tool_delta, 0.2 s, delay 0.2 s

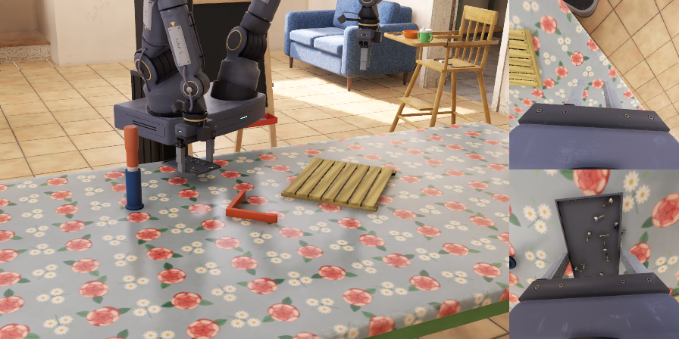R -152 633 1698, 0 100 -1, 68 1 73, 96. L 372 424 2100, 0 100 0, 35 0 94, 37. Base. Camera 1446, 1 36 93, 100 -2 0

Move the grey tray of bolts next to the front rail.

R499504499500500498484 L500500500500500500500 B500500500
